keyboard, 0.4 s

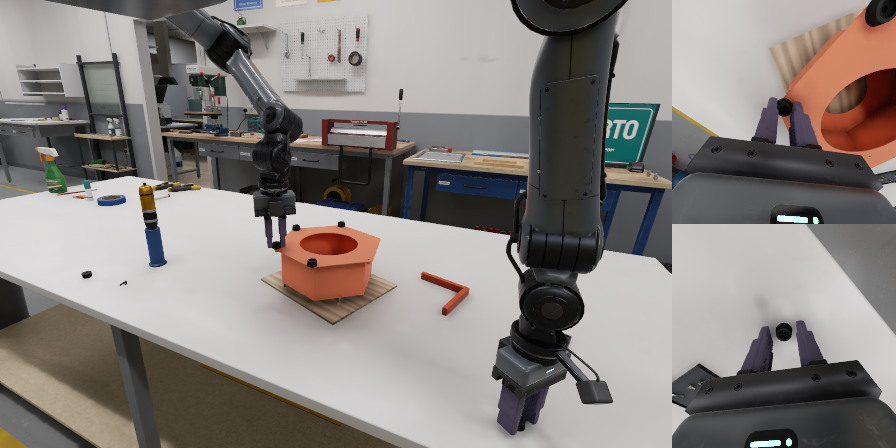R 287 445 395, 0 100 -1, -91 0 -42, 35. L -141 325 785, 0 100 0, 97 0 26, 21. Base. Camera 1221, 1 33 94, 100 -2 0

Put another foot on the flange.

R> x24 L> f1 z15
